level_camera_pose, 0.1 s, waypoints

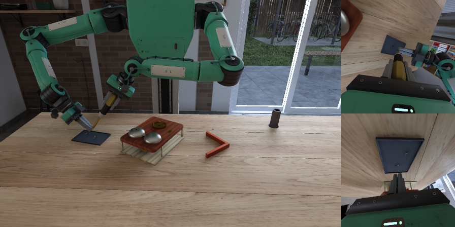R -367 480 861, 64 77 -3, 5 0 100, 1. L -267 365 858, -60 80 3, -80 -60 0, 28. Base. Camera 537, 0 43 90, 100 1 0
R408620465564577497505500600001 L433591464440580503420440500028 B500500500

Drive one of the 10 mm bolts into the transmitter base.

R409619465564577497505500600000 L434590464439579503421439500000
